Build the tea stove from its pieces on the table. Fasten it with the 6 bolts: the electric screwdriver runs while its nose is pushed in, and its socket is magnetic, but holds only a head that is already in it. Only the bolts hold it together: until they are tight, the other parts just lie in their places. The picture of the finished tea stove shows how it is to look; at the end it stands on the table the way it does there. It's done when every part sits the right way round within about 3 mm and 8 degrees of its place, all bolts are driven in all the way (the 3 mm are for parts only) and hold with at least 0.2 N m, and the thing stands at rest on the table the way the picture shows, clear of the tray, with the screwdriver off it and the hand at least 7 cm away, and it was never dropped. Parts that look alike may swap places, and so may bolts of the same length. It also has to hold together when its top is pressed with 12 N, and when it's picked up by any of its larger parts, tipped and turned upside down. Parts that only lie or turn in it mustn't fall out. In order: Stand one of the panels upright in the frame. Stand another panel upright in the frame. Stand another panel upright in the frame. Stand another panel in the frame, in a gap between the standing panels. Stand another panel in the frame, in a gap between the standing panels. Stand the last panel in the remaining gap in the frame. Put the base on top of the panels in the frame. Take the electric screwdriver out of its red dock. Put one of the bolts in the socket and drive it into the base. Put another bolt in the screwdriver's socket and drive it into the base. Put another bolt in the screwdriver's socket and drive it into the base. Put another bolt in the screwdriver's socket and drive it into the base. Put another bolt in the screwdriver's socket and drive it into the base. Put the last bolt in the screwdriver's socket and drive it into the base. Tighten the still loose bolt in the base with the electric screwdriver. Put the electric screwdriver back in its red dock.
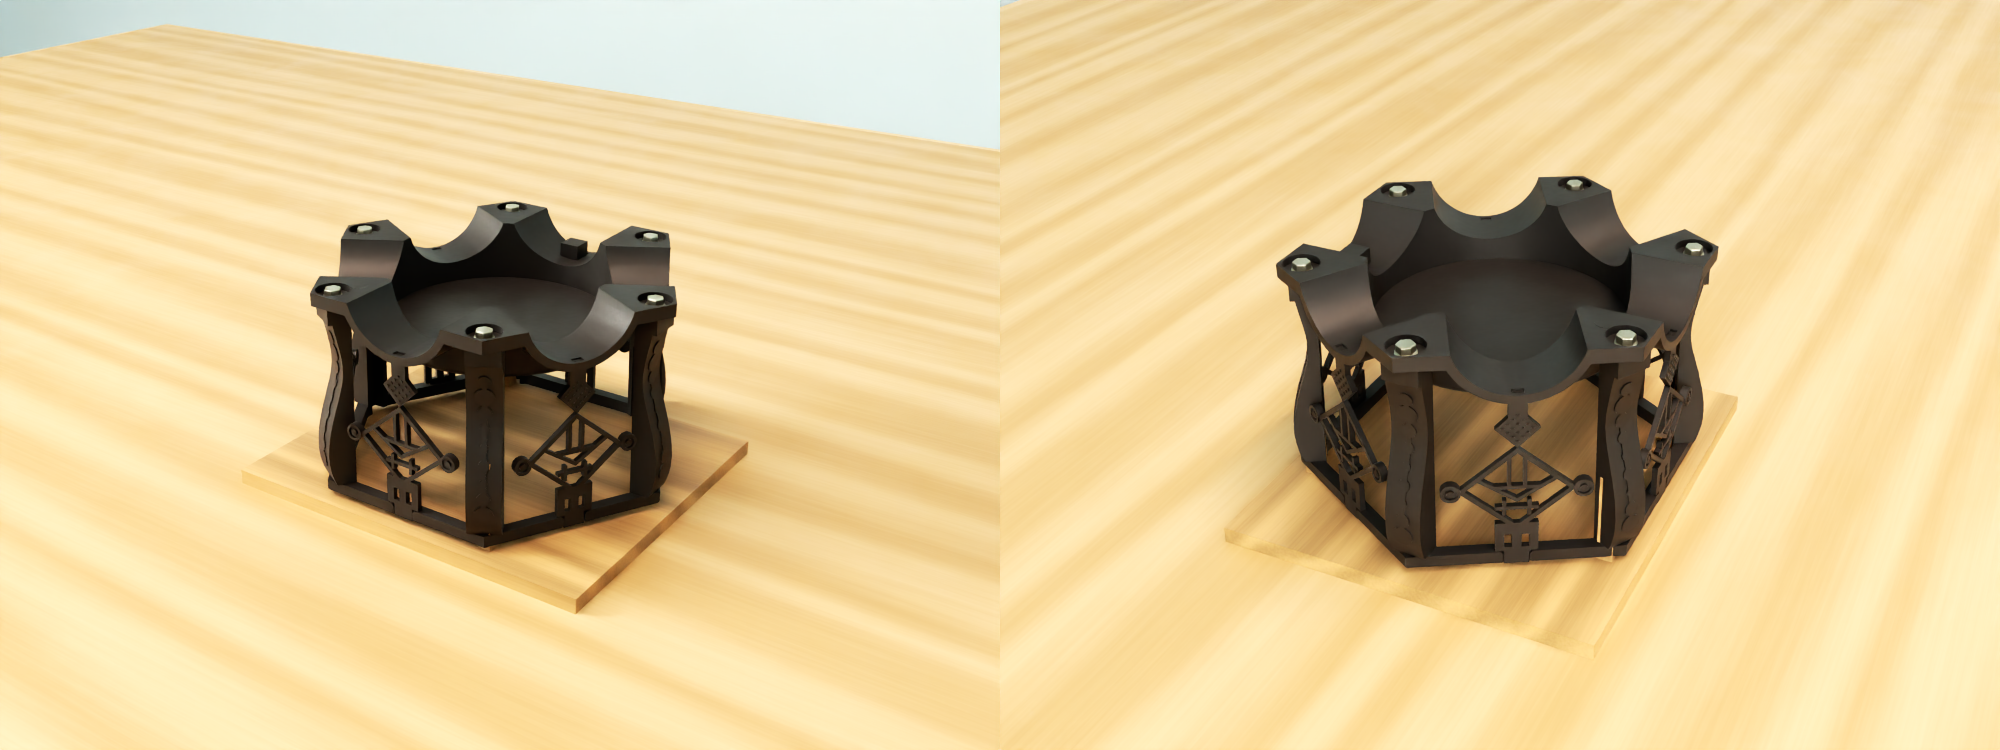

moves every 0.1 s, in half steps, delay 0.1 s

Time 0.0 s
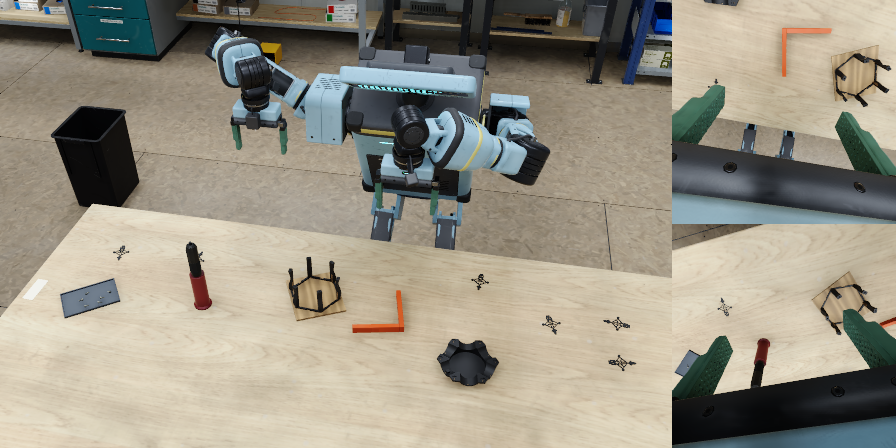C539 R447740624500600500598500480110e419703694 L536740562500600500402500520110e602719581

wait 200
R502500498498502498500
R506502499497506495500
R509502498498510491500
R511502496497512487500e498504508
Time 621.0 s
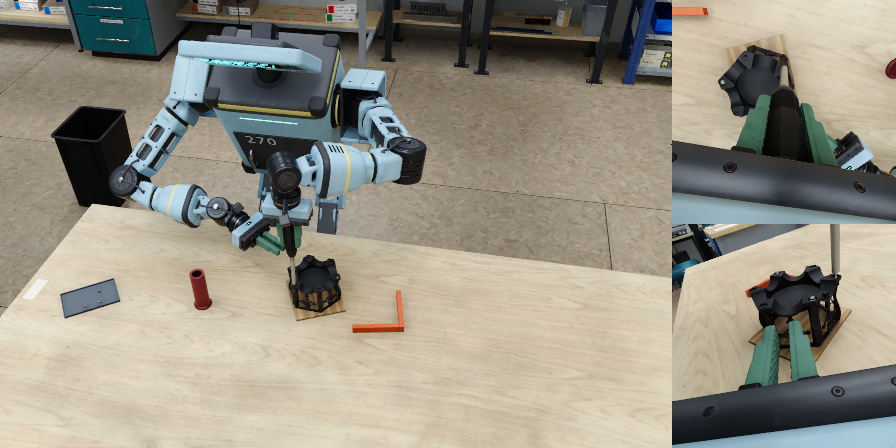C539 R456807602581518444444500417012e340793661 L467774570500600500402500520028e537733600

hold
hold
hold
hold
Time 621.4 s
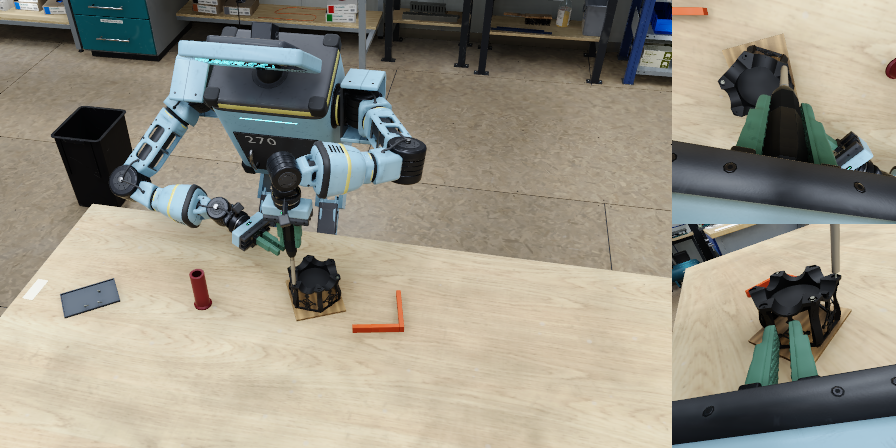C539 R456807602581518444444500417012e340793661 L467774570500600500402500520028e537733600

hold
L502502500
L502500500
L500500498
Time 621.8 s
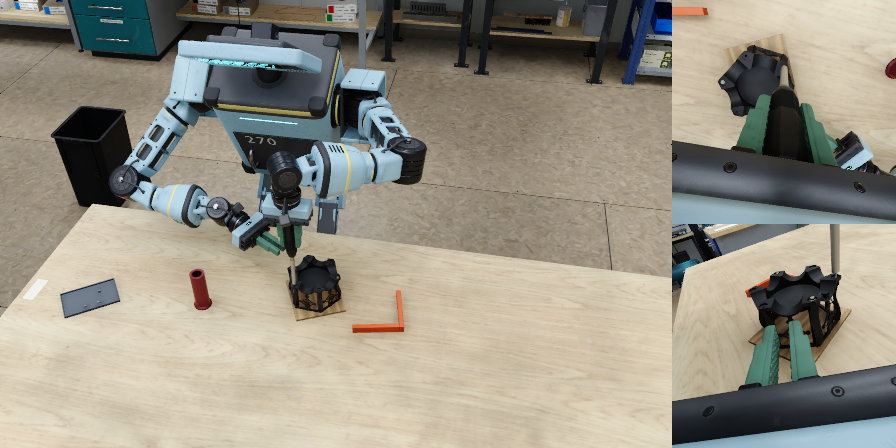C539 R456807602581518444444500417012e340793661 L467774570500600500402500520028e537733600

L500500498
L500502498
L500502500
hold
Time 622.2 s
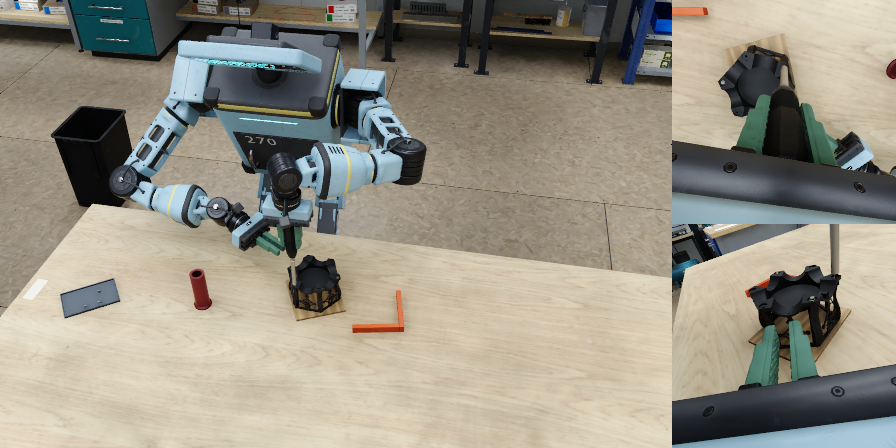C539 R456807602581518444444500417012e340793661 L468774570500600501402500520028e537733600

hold
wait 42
L498500500
hold
L500502502
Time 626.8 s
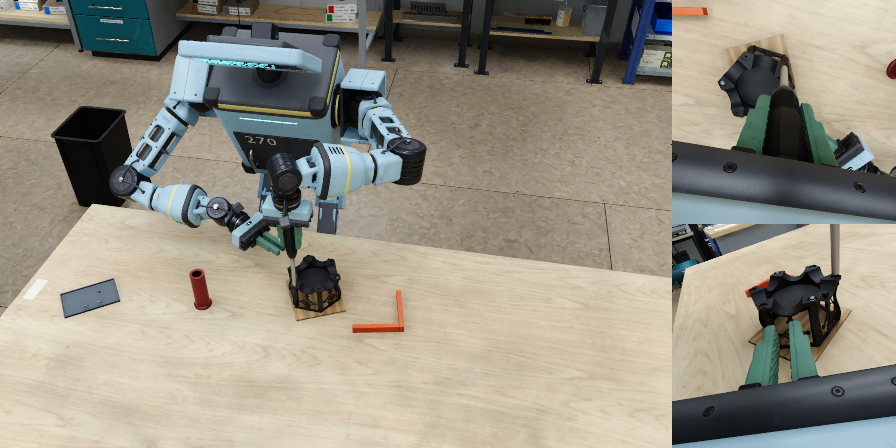C539 R456807602581518444444500417012e340793661 L467774570500600501402500520028e537733600

L500502502
L500502500
L500502500
hold
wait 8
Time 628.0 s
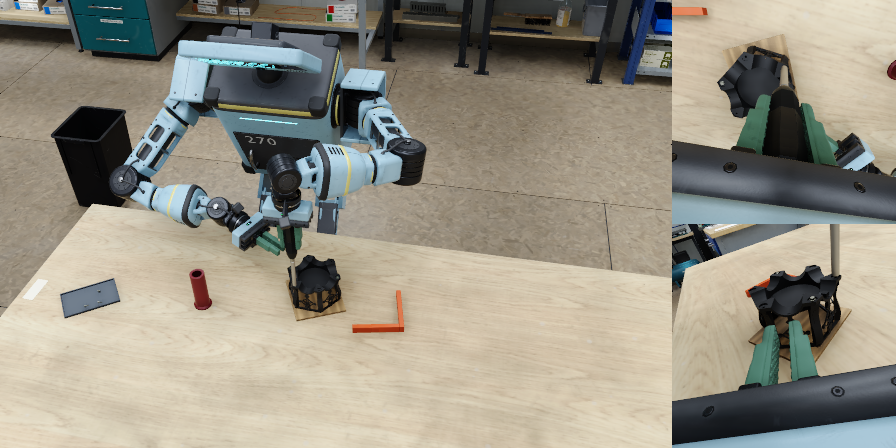C539 R456807602581518444444500417012e340793661 L467775570500600501402500520028e537733600

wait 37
L500502500
L500504500
hold
L500506500
hold
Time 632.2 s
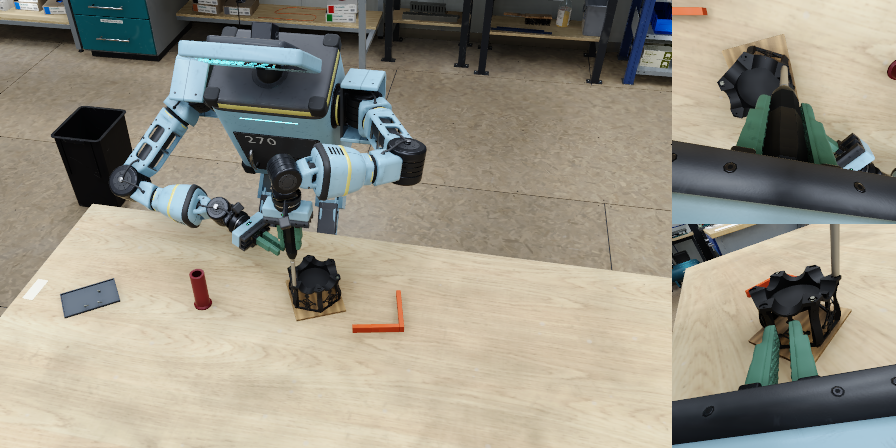C539 R456807602581518444444500417012e340793661 L467775570500600501402500520028e537733600

L500506500
L500506500
hold
L500506500
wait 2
Le498518498
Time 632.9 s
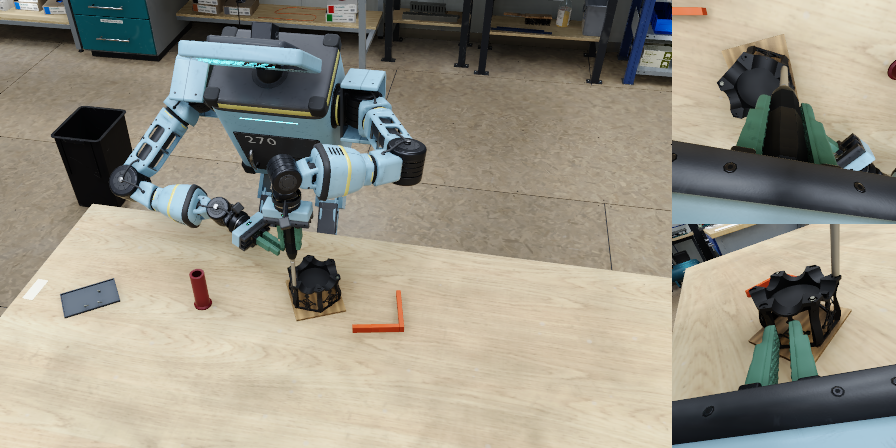C539 R456807602581518444444500417012e340793661 L467775570500600500402500520028e537733600

L500508500
hold
R491502496506502499500
R477504491515506499500
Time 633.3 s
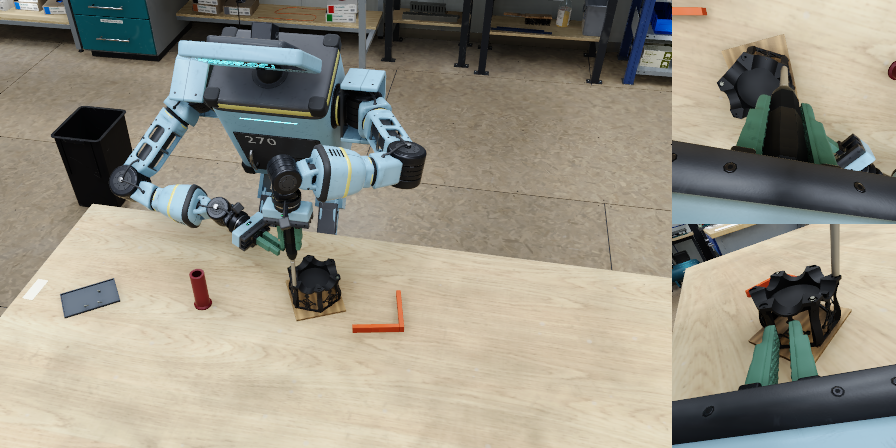C539 R456807602581518444444500417012e340793661 L467776570500600500402500520028e537735600

R454508484527510497500
R433512478541514498500
R415512475551518498500
R409514475555520499500
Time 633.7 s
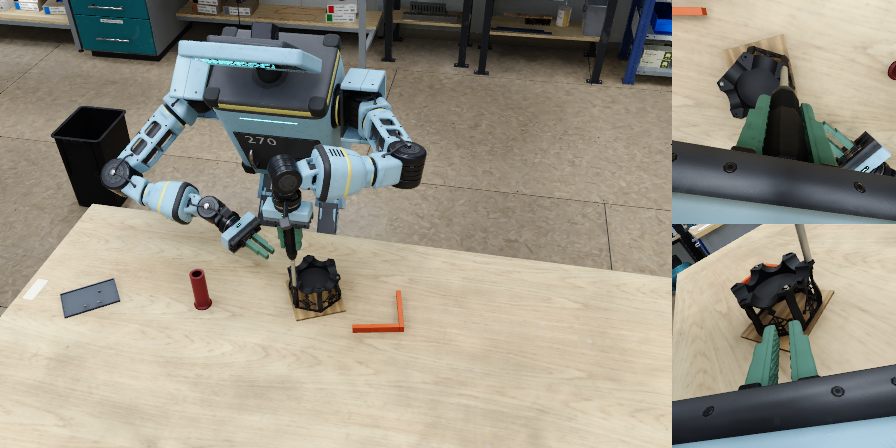C539 R447809599577528443438517424012e333785660 L468776570500600500402500520028e537735600

R405516474557522499500 L500508500
R403516474557522499500
R407512477555524499500e471392494
R412508480553526501500
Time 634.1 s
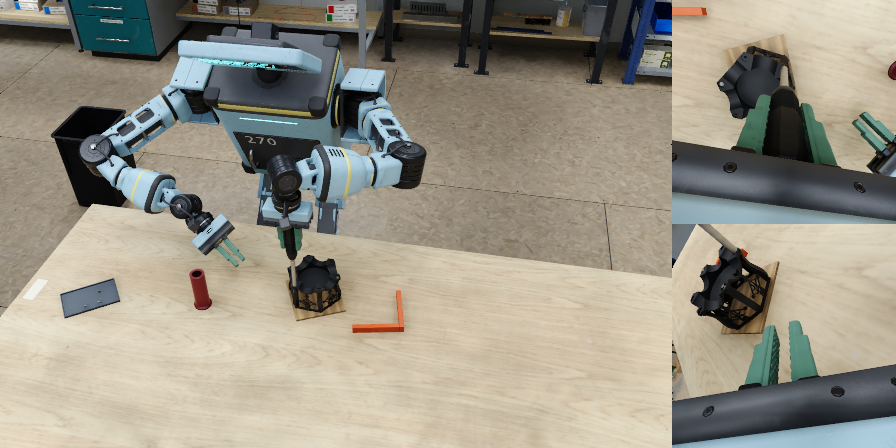C539 R426812594569550448428546449012e323763659 L467776570500600500402500520028e537736600

R412508480551532502500
R407510475548538504500 L500508500
R409514475548538506500
R407514475548540506500
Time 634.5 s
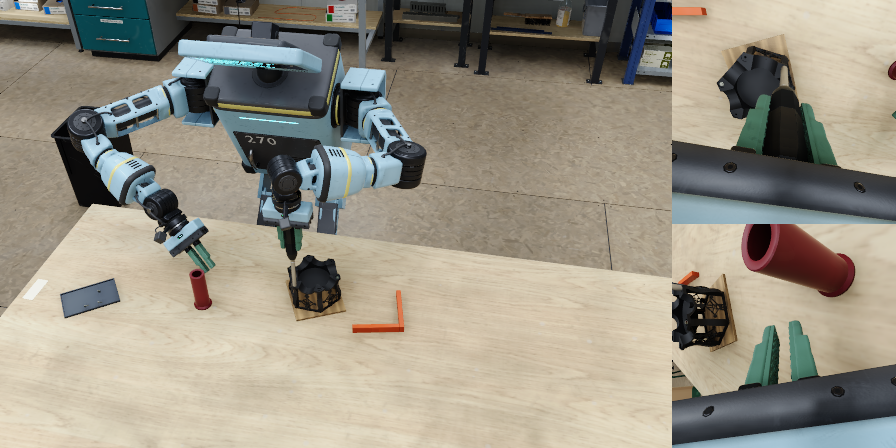C539 R406814589557569455420559488012e320744659 L468776570500600500402500520028e537735600

R407510477547542508500
R404506478545542507500 L500508500
R406506479541544508500
R406510481539546510500e508484489
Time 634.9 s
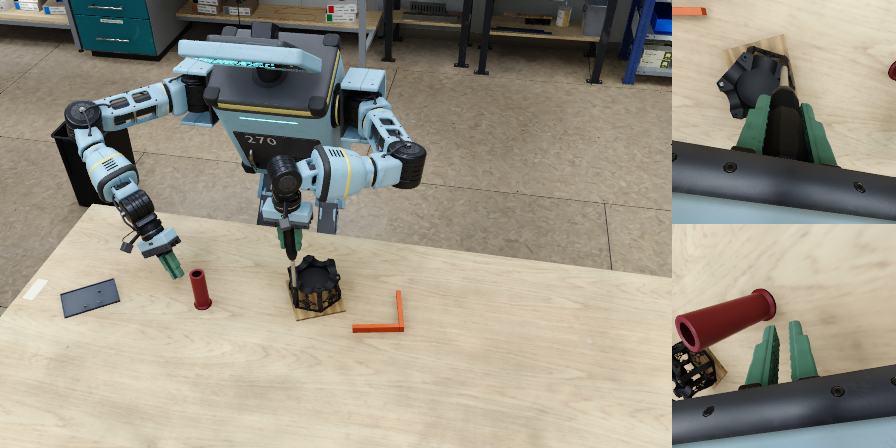C539 R385816585542585467421552533012e320739660 L467776570500600500402500520028e537736600

R406512481534548513500
R404512480531550517500
R404512478529552518500e519484475 L500508500
R405508476527552520500
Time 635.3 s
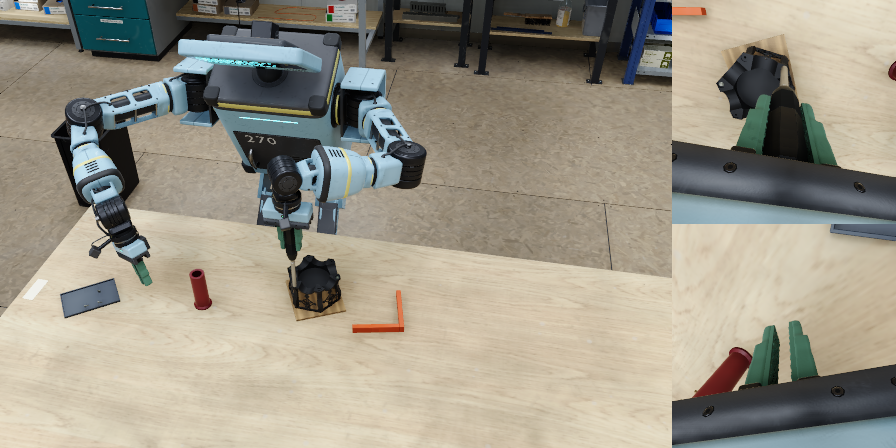C539 R364818581524595480437531571012e321736657 L467776570500600500402500520028e537735600

R409508477527550520500
R412508480525548519500
R429518486520538514500
R449524488512526511500 L500508500
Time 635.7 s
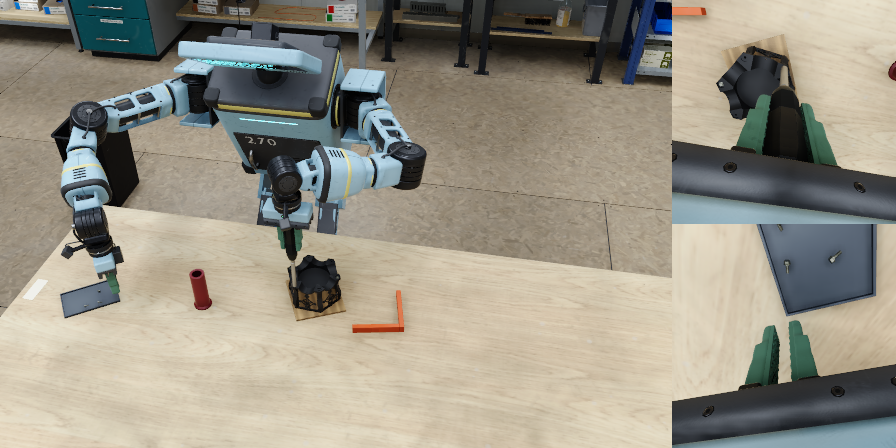C539 R344820576506600494467508594012e327736650 L468776570500600500402500520028e537736600

R473526494507514507500
R488520500504506503500
R496512501
hold
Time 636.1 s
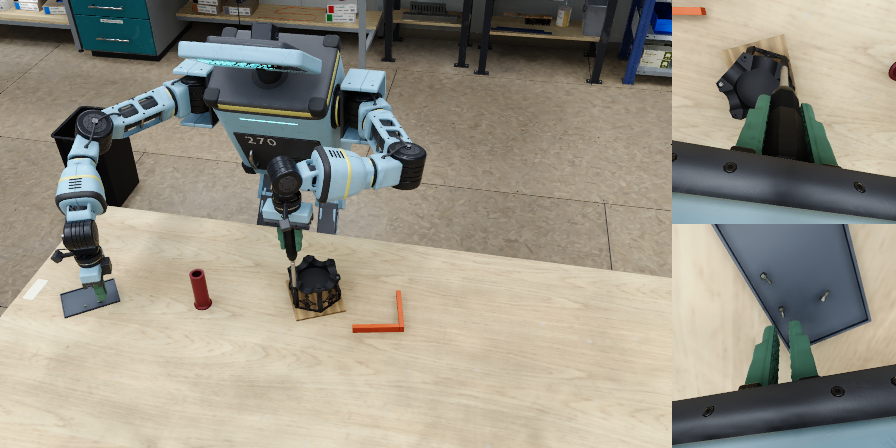C539 R336825575501600500480500598012e330740646 L468777570500600501402500520028e537736600

R502502498
hold
hold
hold
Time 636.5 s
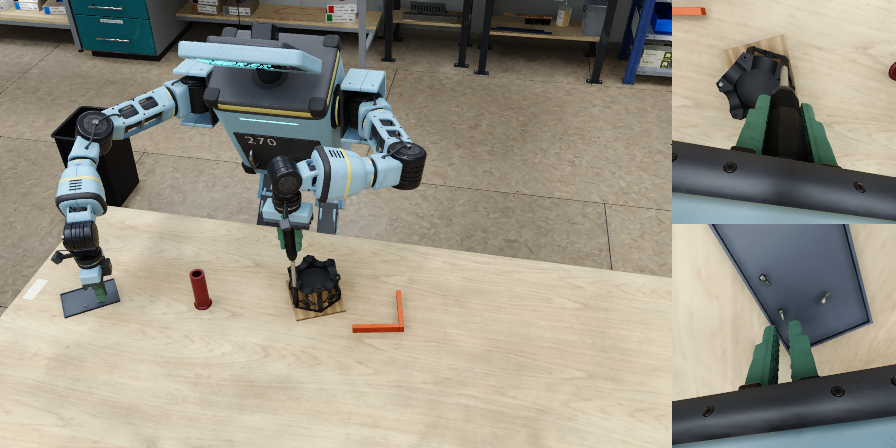C539 R336825575501600500480500598012e331740646 L468777570500600500402500520028e537736600

hold
hold
hold
hold
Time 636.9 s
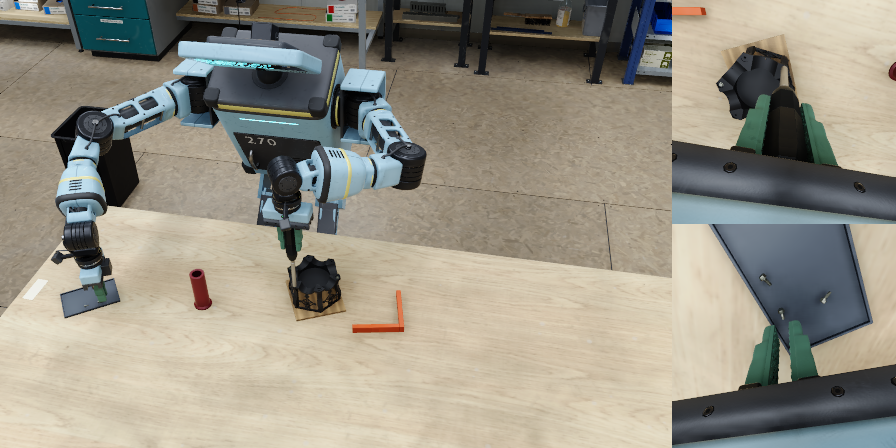C539 R336825575501600500480500598012e331740646 L468777570500600500402500520028e537736600

hold
hold
hold
hold
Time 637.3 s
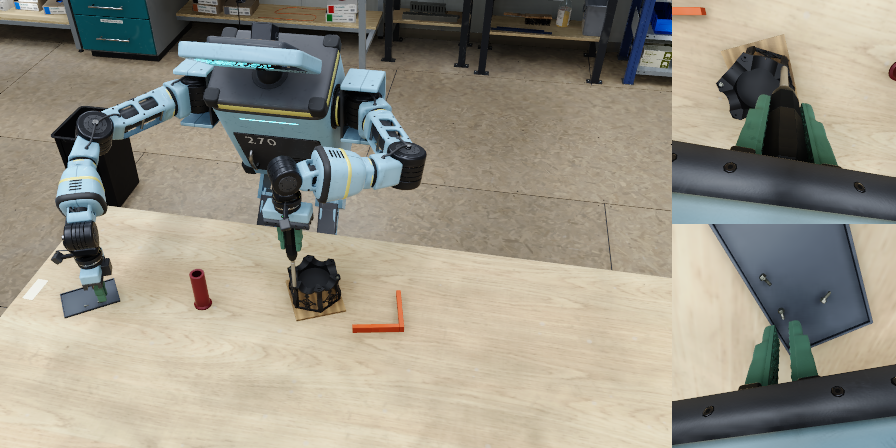C539 R336825575501600500480500598012e331740646 L468777570500600500402500520028e537736600

hold
hold
hold
hold
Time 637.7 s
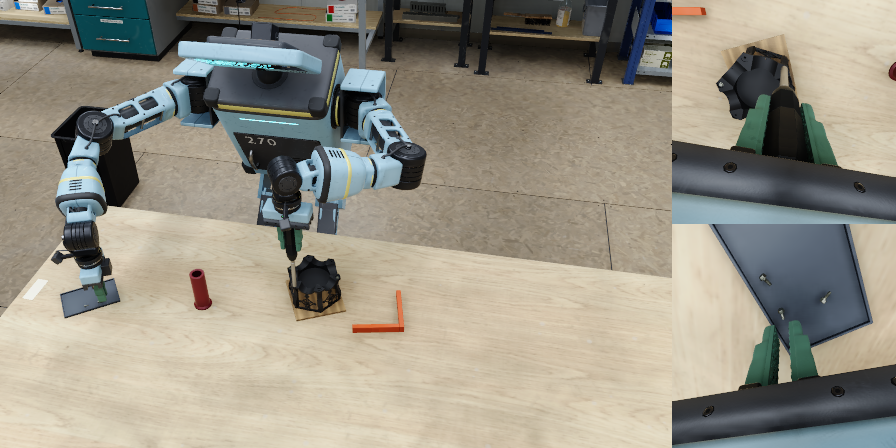C539 R336825575501600500480500598012e331740646 L468777570500600500402500520028e537736600

hold
hold
hold
hold
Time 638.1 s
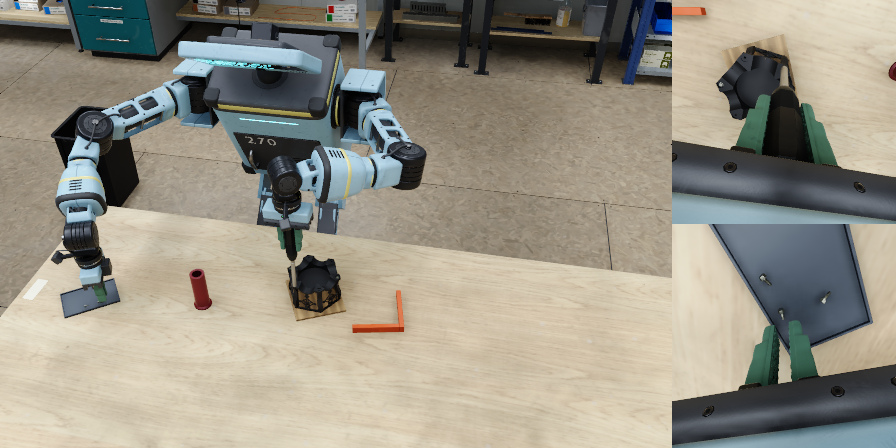C539 R336825575501600500480500598012e331740646 L468777570500600500402500520028e537736600

hold
hold
hold
hold
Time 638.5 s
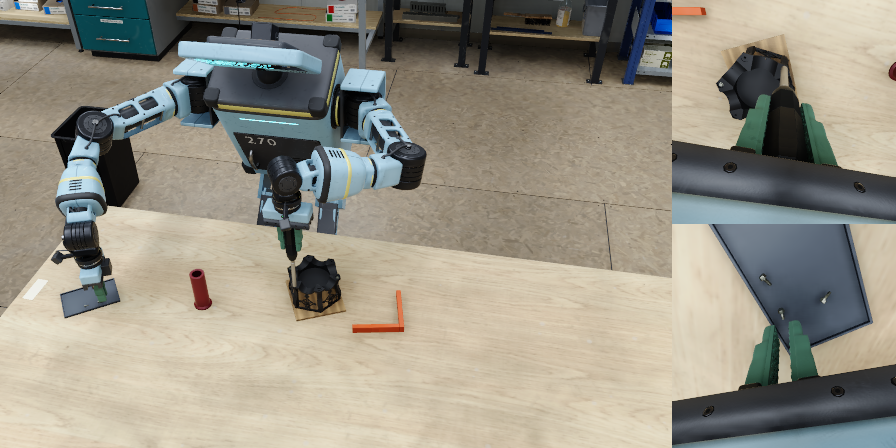C539 R336825575501600500480500598012e331740646 L467777570500600500402500520028e537736600

hold
hold
hold
hold
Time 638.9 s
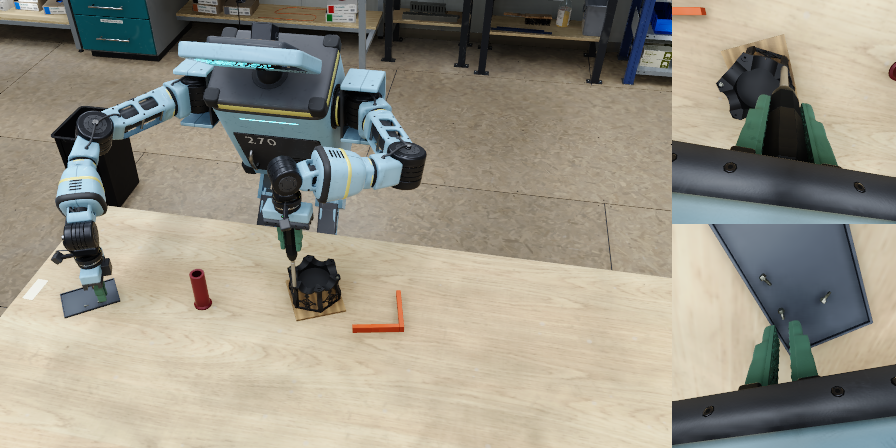C539 R336825575501600500480500598012e331740646 L467777570500600500402500520028e537736600

hold
hold
hold
hold
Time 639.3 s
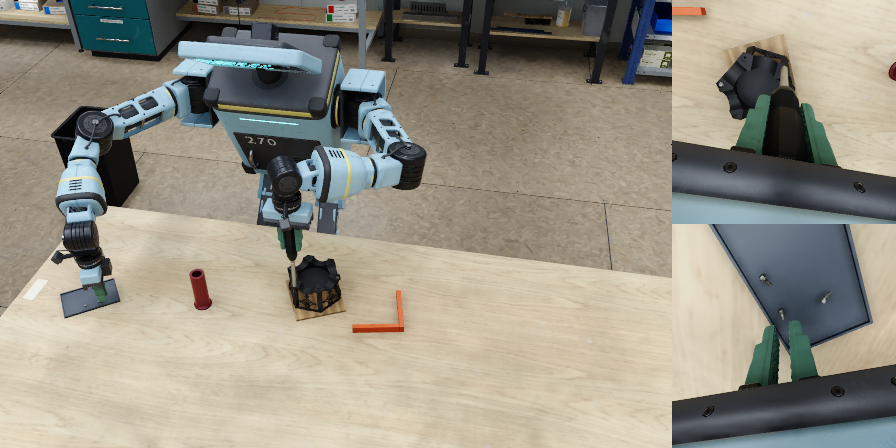C539 R336825575501600500480500598012e331740646 L467777570500600500402500520028e537736600

hold
hold
hold
hold
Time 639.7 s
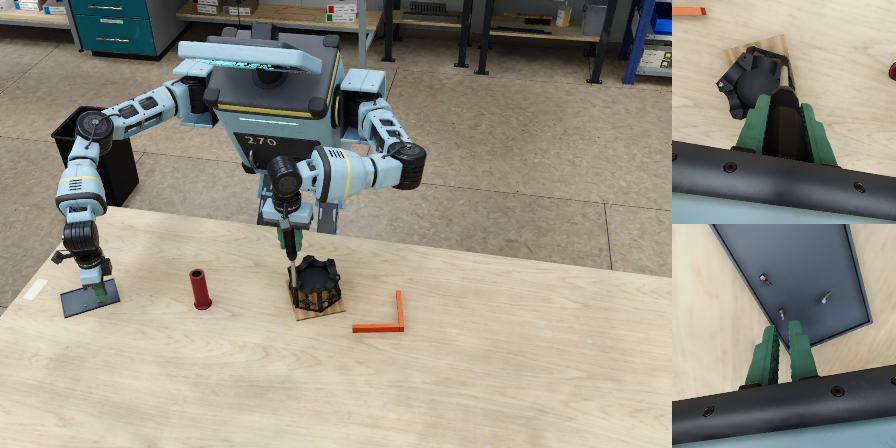C539 R336825575501600500480500598012e331740646 L467777570500600500402500520028e537736600

hold
hold
hold
hold
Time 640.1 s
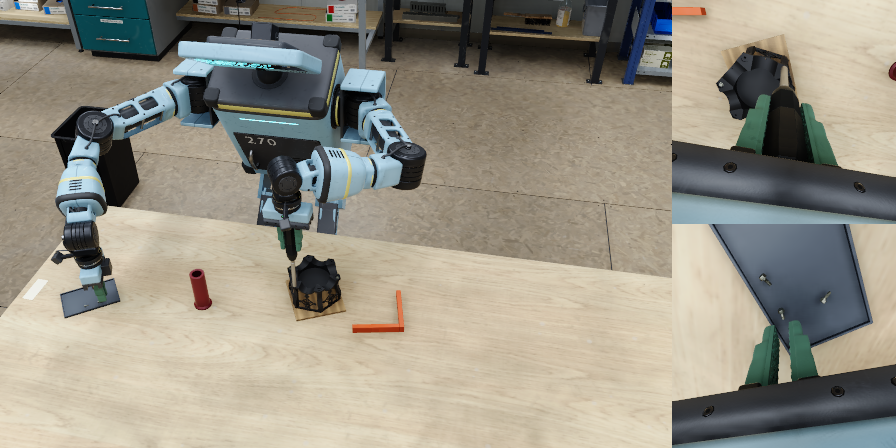C539 R336825575501600500480500598012e331740646 L467777570500600500402500520028e537736600

R498502500496500499500 L500506500
R496504499492500498500 L500504500
R494508499486500497500 L500500500
R492512498482500496500 L500496500
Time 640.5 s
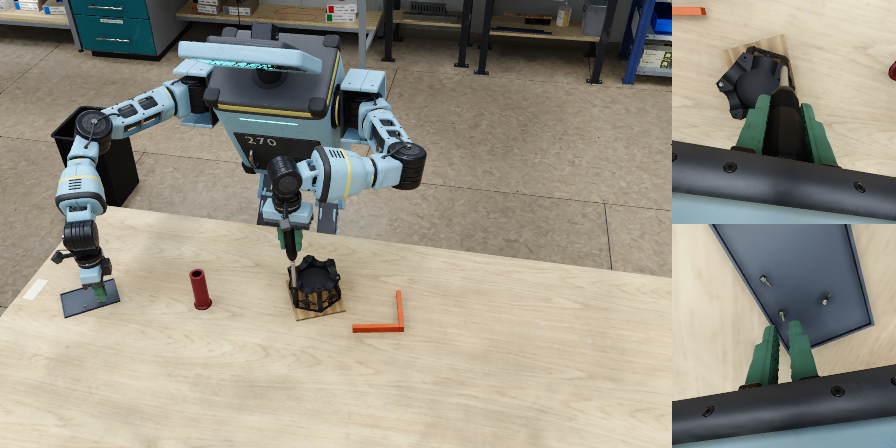C539 R336826575501600497480503598012e329740647 L468776570500600501402500520028e537736600

R490512498480502496500 L500494500
R490512498482502496500 L500490502
R494510501488500498500 L500486502
R498508502 L500486502
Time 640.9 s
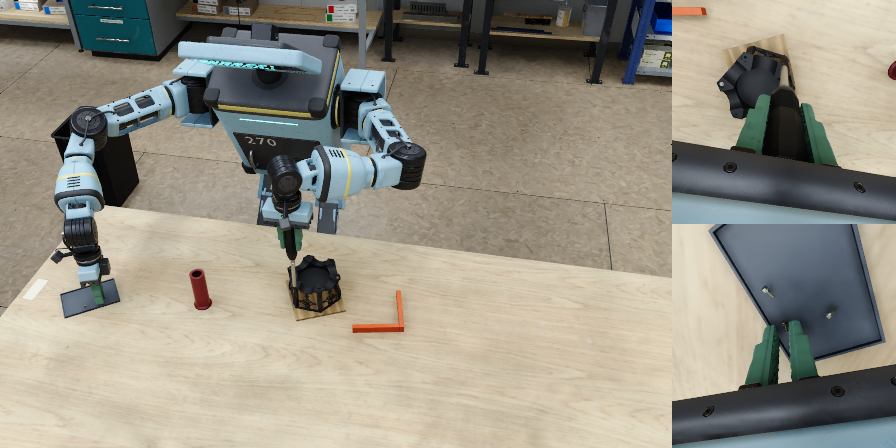C539 R334828575503599484481517597012e324741653 L467776570500600501402500520028e537736600

R500506500 L500492500
R500506500
hold
R500504500500500500495
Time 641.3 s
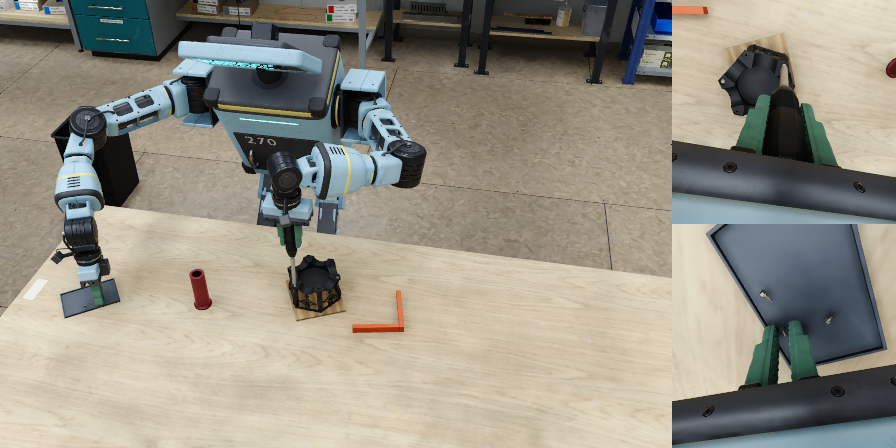C539 R334829575504598482481519596012e323741654 L468774570500600501402500520028e537735600

hold
hold
R500504498
R500504498500500500497
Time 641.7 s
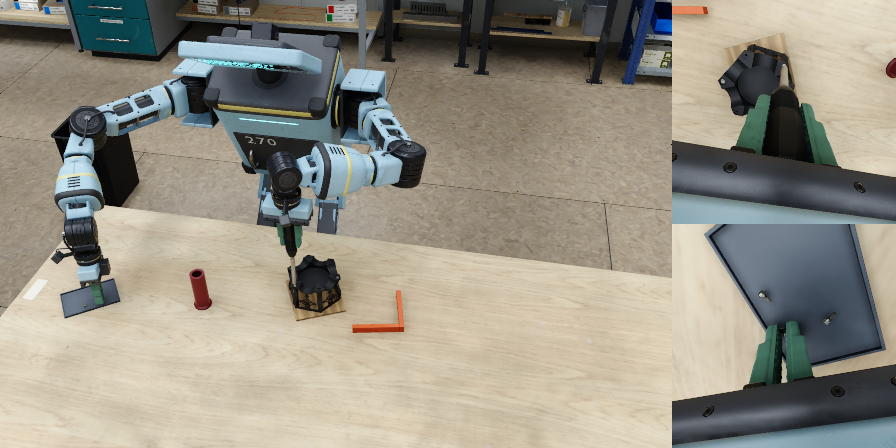C539 R334829575504598482481519596007e323742654 L467774571500600501402500520028e537735600

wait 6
R500502498
R500500498
R502496502
R503494507
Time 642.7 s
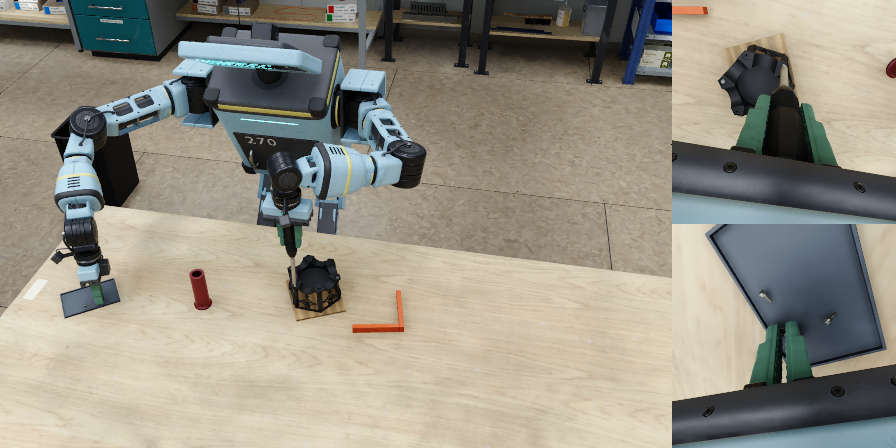C539 R334829575504598482481518596006e323742654 L467774570500600501402500520028e537735600

R502494513
R503498515
R503502513
R500506508
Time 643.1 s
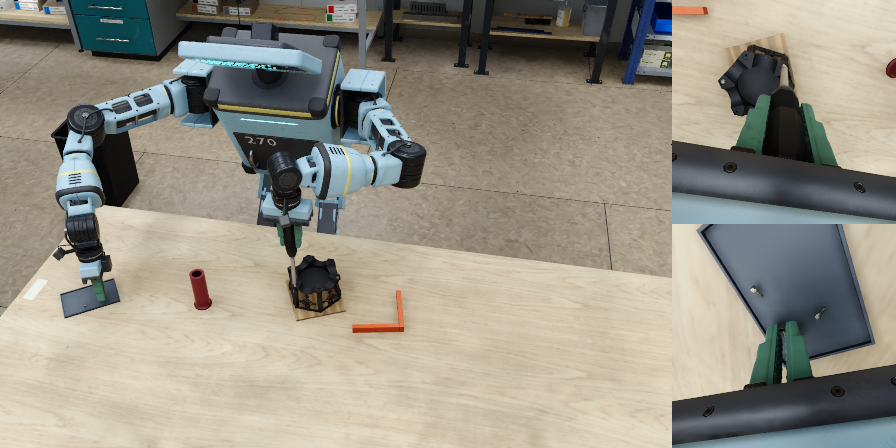C539 R334828578504598482481519596006e322740656 L467774570500600501402500520028e537735600

R499506504
R500506500
R500502500500500500506
R500502500
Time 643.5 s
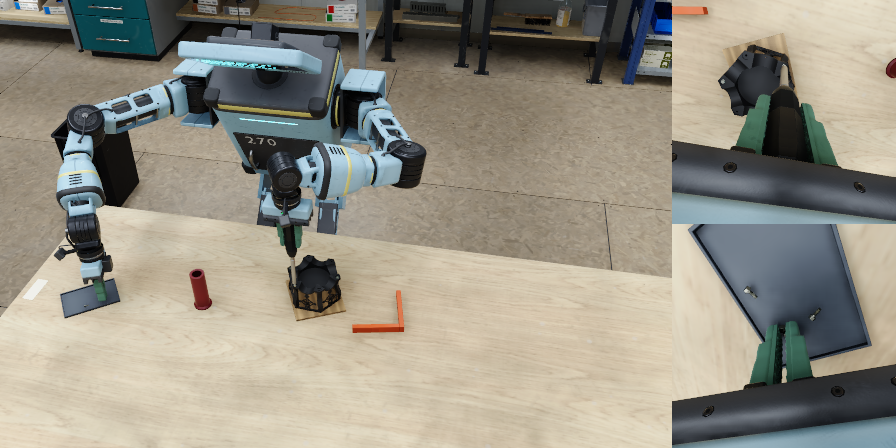C539 R334829578504598482481519596006e321741657 L468774570500600501402500520028e537735600

hold
hold
L500498500
R500500500
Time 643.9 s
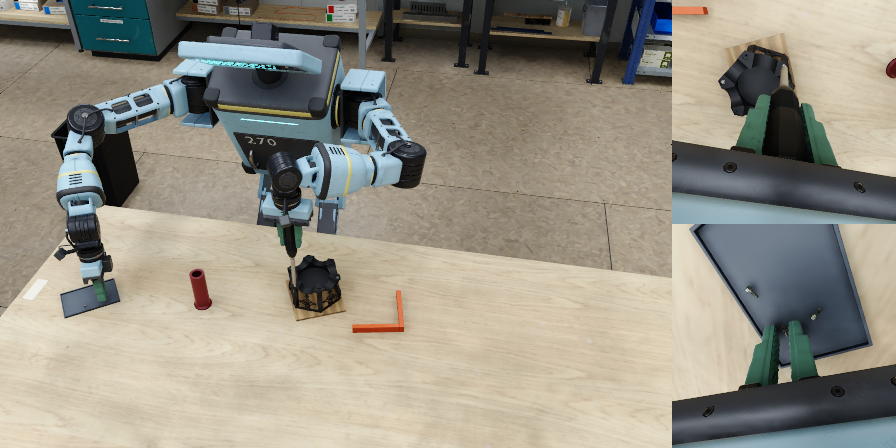C539 R334829578504598482481519596012e321741657 L468774570500600501402500520028e537735600

R502496500504500501500
R504490501510500502500
R508486502516500503500
R508488502522500504500
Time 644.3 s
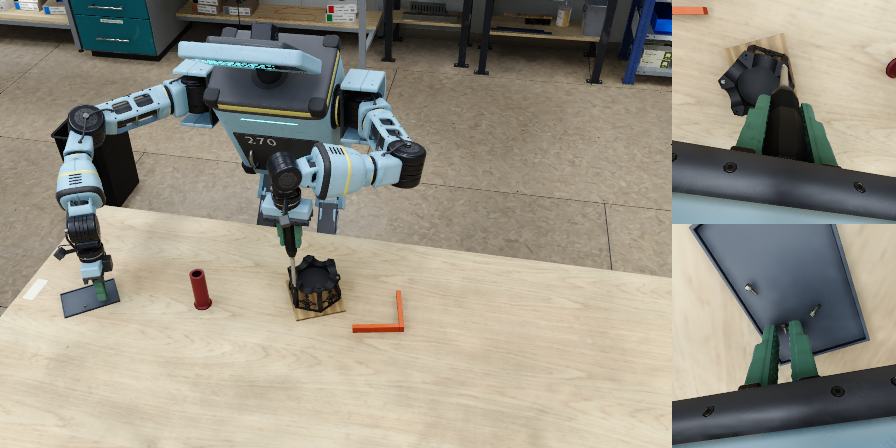C539 R335828578503599487481514597012e322740655 L467774570500600501402500520028e537735600

R506490501520500504500
R504494501514500503500
R502496500508500502500
hold
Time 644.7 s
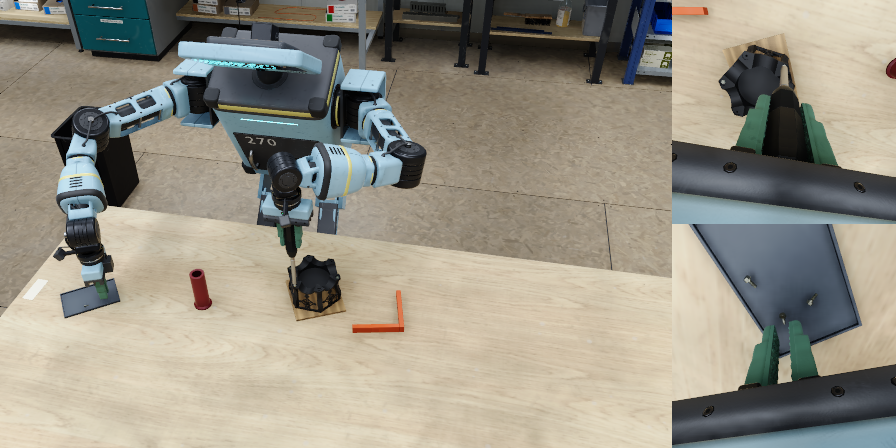C539 R336826579500600499480501598012e327740650 L468774570500600501402500520028e537735600

hold
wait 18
R500504500500502500500
R500506502500504500500
R502510502500506500500
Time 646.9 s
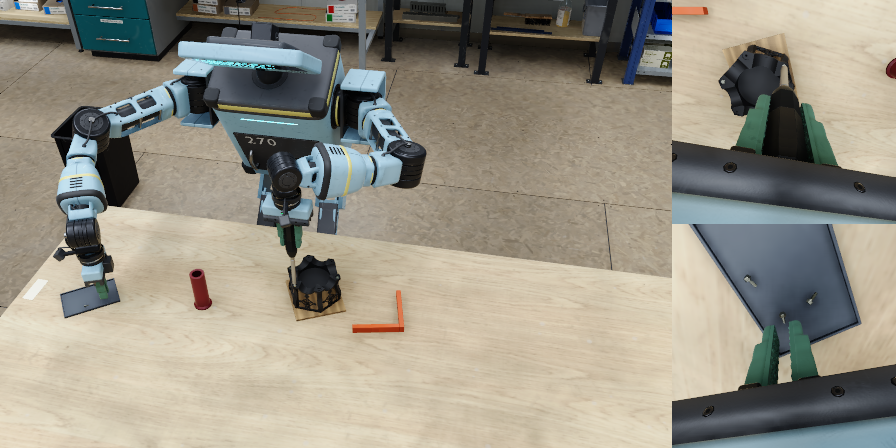C539 R336826579500600500481500598012e328740649 L468774570500600501402500520028e537735600

R502516502500508500500
R502516502502506500500
R500512502500504500500
R502508500
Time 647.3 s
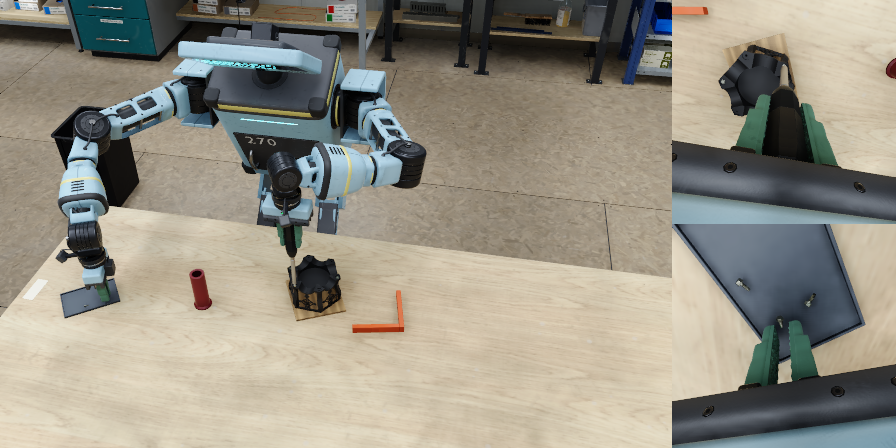C539 R336829579500600500486500599012e328742649 L468774570500600501402500520028e537735600

R502506500
hold
hold
R502504500500500500488
